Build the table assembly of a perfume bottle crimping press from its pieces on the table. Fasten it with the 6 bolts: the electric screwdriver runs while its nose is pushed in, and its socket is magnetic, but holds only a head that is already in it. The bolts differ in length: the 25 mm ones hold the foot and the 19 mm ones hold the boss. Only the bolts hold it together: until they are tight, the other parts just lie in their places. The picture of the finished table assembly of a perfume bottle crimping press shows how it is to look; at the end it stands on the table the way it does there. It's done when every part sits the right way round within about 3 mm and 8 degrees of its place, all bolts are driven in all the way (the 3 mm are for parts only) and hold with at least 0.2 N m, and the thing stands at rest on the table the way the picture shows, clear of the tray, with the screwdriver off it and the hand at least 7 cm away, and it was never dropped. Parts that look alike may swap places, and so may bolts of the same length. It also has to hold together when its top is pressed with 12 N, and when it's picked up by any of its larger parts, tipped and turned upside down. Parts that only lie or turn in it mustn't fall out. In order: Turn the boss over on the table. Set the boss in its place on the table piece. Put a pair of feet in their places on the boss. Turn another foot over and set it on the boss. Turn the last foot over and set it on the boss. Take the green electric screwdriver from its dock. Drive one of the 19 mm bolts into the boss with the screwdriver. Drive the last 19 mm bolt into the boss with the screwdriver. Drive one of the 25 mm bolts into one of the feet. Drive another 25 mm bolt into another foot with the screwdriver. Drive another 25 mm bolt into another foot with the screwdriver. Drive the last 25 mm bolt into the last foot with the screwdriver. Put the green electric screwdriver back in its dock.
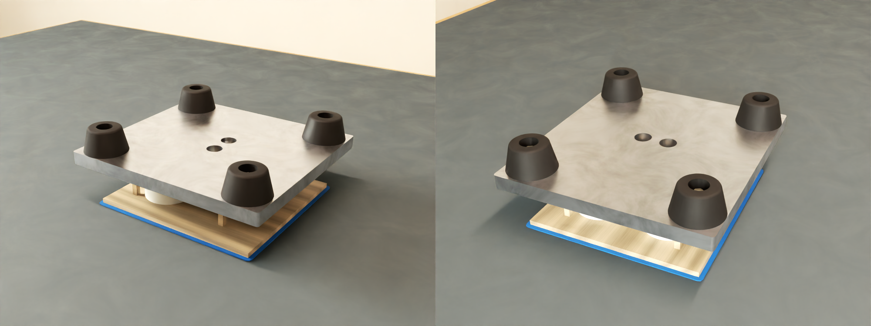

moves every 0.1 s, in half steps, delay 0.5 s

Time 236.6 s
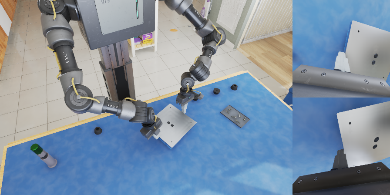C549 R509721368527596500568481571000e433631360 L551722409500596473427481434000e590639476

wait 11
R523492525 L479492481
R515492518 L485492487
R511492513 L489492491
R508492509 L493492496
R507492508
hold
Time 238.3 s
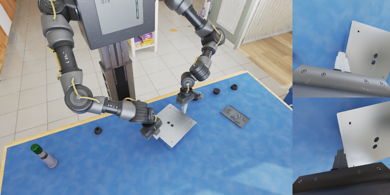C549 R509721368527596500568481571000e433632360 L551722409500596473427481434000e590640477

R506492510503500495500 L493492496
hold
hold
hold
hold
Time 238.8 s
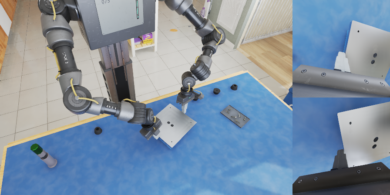C549 R509721368529596502567478571000e431632360 L551722409497596471427478435000e590639479

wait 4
R506492506 L494492499
R504492505 L497492501
R500490500 L500490504
R496486495 L507488508
R492476491 L513480514
R489464487 L514466515
R489452487 L511456513
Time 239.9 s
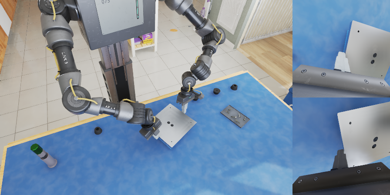C549 R509721368530595502567478571000e430632360 L551721410497596471427478435000e591639479

R488448489 L508450509
R489456491 L508454507
R494466494 L505466503
R498480496 L503480502
hold
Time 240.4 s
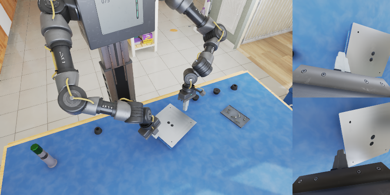C549 R507715366531595503566476571000e427628356 L553716412496595469427476435000e594635482

hold
hold
hold
hold
hold
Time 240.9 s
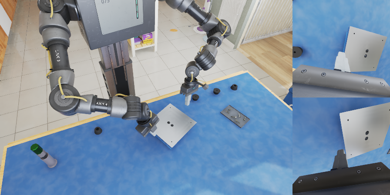C549 R505706365531595503566476571000e425624354 L554707413496595470427477435000e597631482

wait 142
L503498502
L509496505
L520492514
L535484523
L553478533
L567472539
L578470545
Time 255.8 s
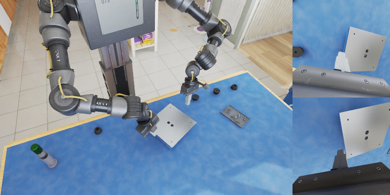C549 R505706365531595503566476571000e425624354 L555707414496595470427477435000e597631482

L583470548
R497500501 L581470544
L570474538
L556478528
L539484520
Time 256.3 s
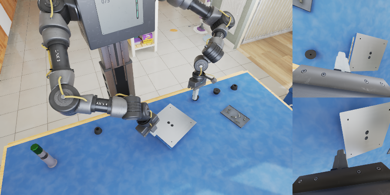C549 R505706365531595503566476571000e425624354 L569701422496595470427477435000e604622495

L523488511
hold
hold
L500500500
hold
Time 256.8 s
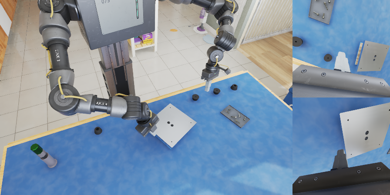C549 R505706365531595503566476571000e425624354 L586695431496595470427477435000e608612507

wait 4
L498500499 B500500497
R495500497 L497500494500502500500 B500500491
R485500494500504500500 L494500483500504500500 B500500484
R477500489500506500500 L490500473500506500500 B500500476
R470500487500506500500 L484500468500506500500 B500500469
R469500486500506500500 L484498468500506500500 B500500463
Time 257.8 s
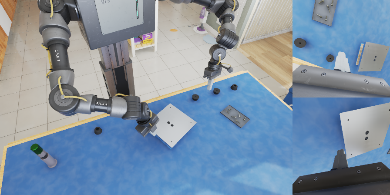C549 R505706365531595503566476571000e424624354 L587694431496595470427477435000e608611508

R471500490501506498500 L483498469501506498500 B500500456
R472500493500508500500 L485500475501506498500 B500500450
R472500496500506500500 L483500474500506500500 B500500444
R472500496500506500500 L484498477500506500500 B500500440
R476500498500506500500 L481498477500506500500 B500500434
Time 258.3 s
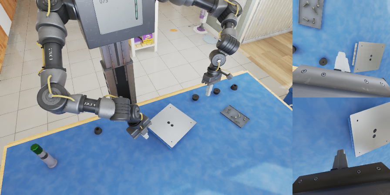C549 R490706359531595499574477563000e406624356 L580694414492595470420476445000e609614486

R477500500500506500500 L482498480500506500500 B500500430
R478500501500504500500 L481500485 B500500426
R480500502500504500500 L484500488500504500500 B500500423
R483500502 L484500491 B500500420
R486500504500502500500 L486498492498502499500 B500500419
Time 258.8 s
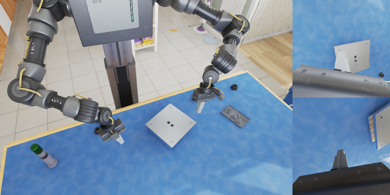C549 R457706354530595491588476541000e374625371 L558694384485595473408477468000e603616446

R492498502 L491498495498502499500 B500500419
R494498503500502500500 L495498497500502500500 B500500417
L496500500 B500500418
L497500501 B500500418
B500500419
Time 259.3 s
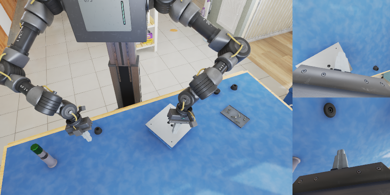C549 R415706360525595482597476510000e341624402 L520694355477595480403476499000e583618400

R503500499 L503500502 B500500422
R506500497 L508498502 B500500424
R507500495500498500500 L512498503500498500500 B500500429
R509498492500496500500 L516500500500496500500 B500500432
R511498488500496500500 L519500499500496500500 B500500437
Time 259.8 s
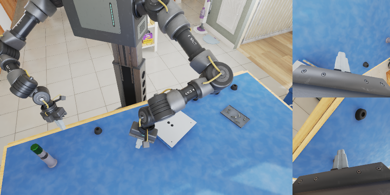C549 R378706378518595475595476479000e322624441 L477694340472595488408477530000e550618364

R512500486500496500500 L522500499500496500500 B500500442
R513500485500496500500 L524500498500496500500 B500500448
R514500483500494500500 L527500497500494500500 B500500454
R516498480500494500500 L528500495499494502500 B500500460
R515500479500494500500 L529500494499494502500 B500500466
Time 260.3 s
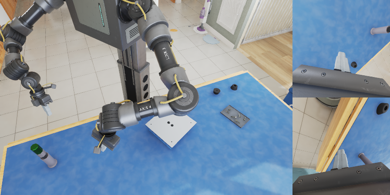C549 R354706401511595471586476455000e317624476 L439694339470595496419477553000e518617342

R516500477500494500500 L531500495500494500500 B500500474
R517500475500494500500 L532500493500494500500 B500500481
R517498475500494500500 L535500492500494500500 B500500487
R517498475500494500500 L535500492500494500500
R517500475499494502500 L532500493500494500500 B495500499
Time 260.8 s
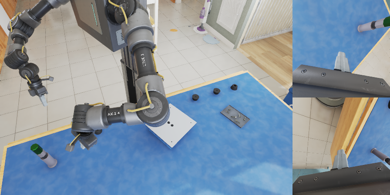C549 R344706416507595470579476443000e320625494 L420694343469595500427477564000e500615334

R515500479499494502500 L526500494500494500500 B484500501
R511498488 L523498497 B472500501
R510494499500498500500 L518494506 B461500501
R508494502 L512494507499498502500 B452500501
B445500502
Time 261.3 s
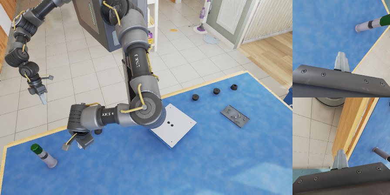C549 R345707415507595470579476444000e323625493 L422695343470595499427477564000e502612333

B439500502
B436500502
B437500501
B438500501
B441500501
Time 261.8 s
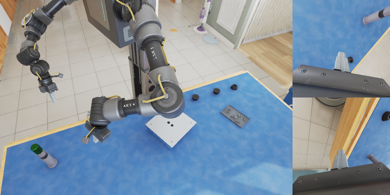C549 R362706424508595470580476446000e342625504 L441694354469595499425477562000e523611347

B449500502
B456500501
B467500501
R497502498 L495502497 B478500500
B490500500
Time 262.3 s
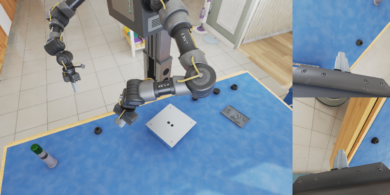C549 R390706445508595470581476446000e369625524 L469694375469595498425477561000e551611368

B498500503
R500504493500498500500 L502502497 B502500510
R509502484500496500500 L516502496501498498500 B502500518
R519498479500494500500 L533500496500494500500 B503500527
R524496475500492500500 L541498496500492500500 B503500535
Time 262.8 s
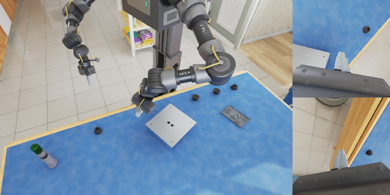C549 R406706456508595470581476446000e382625534 L484694386469595498424477561000e564611378

R525498473500492500500 L543500497500492500500 B504500542
R521500475500494500500 L536500498502492501500 B505500548
R519500479500494500500 L532500500500494500500 B506500555
R520500482500494500500 L530500501500494500500 B506500561
R523500484500494500500 L532500505500494500500 B506500566
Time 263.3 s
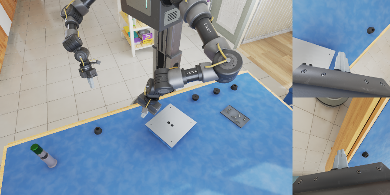C549 R411706446511595471586476454000e383625518 L496694383470595495419477554000e579609383

R524500486499494502500 L531500506500494500500 B507500572
R522498490499494502500 L526500508499494502500 B507500575
R517498491500496500500 L521500508 B507500577
R513500494500496500500 L517498507500496500500 B508500580
R509500496 L512498507 B508500580
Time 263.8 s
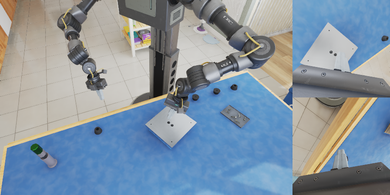C549 R434706420519595475595476479000e390624483 L532694382472595488408477530000e613604402

R506500497500498500500 L509500505500498500500 B508500583
R507498500 L506500506 B508500583
L502500504 B508500580
R497498501 L498500499 B508500578
R491500499 L494500494 B507500575
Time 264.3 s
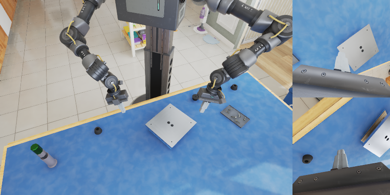C549 R474706396526595483596476514000e410624444 L579694396478595478403477495000e644601437

R488500500500502500500 L491498492500502500500 B507500572
R487500502500504500500 L487498490500504500500 B507500568
R484500500 L487498486500504500500 B507500563
R480500498500504500500 L488500481500504500500 B506500556
R475500495500506500500 L487500479500504500500 B505500549
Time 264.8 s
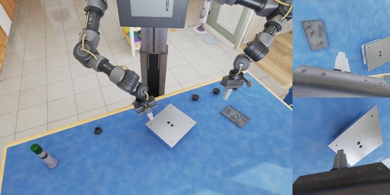C549 R512706387530595492587476543000e436624414 L613695420486595473409477466000e662601478

R473500494500506500500 L483500474500506500500 B504500543
R470500492501506498500 L481498473501506498500 B503500535
R470500492501506498500 L480498470500508500500 B503500527
R467500490500508500500 L482498467500508500500e497512466 B502500519
R467500490500508500500 L482500464500508500500 B501500511
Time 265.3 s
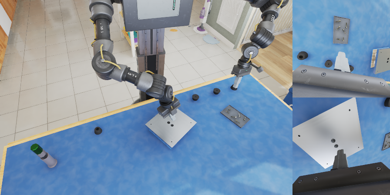C549 R536706388531595497578476558000e457624397 L628695438491595471417476450000e666604508

R465500489500508500500 L481500466501508498500
R467500493500508500500 L480500470500508500500
R475500495 L485498478
R486500496 L492498486500502500500
R497500498500502500500 L499500495
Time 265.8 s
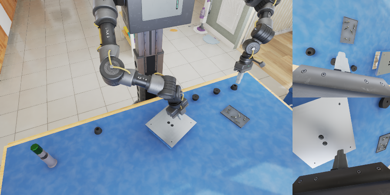C549 R542706388531595499575476562000e461624391 L632694442492595470419476446000e665608514

hold
hold
hold
hold
hold
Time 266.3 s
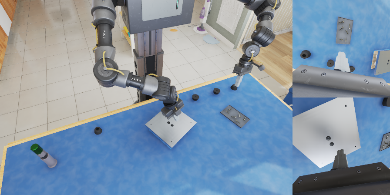C549 R536706386531595498578476558000e455625390 L629694437491595471417477449000e664611509

hold
hold
hold
hold
hold
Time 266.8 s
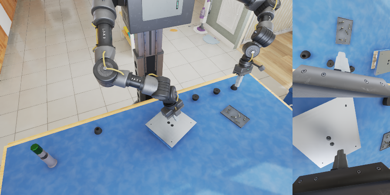C549 R537706386531595497578476558000e456625390 L629694437491595471417477450000e664610509

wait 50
R496500500500504500500 L501502503501496503500
R484500500503510499500 L505504507501486505500
R468500500507520500540 L512510519504468509540
R448500502510534499540 L520518533504448516540
R426502501512548500540 L526524543508428523540
R405508500516558500540 L532528556511412529540
R394510499519564499540 L533530559511404532540
R388510498520570498538 L538534562511398532533
R388508498518570497500 L538534562511398532500
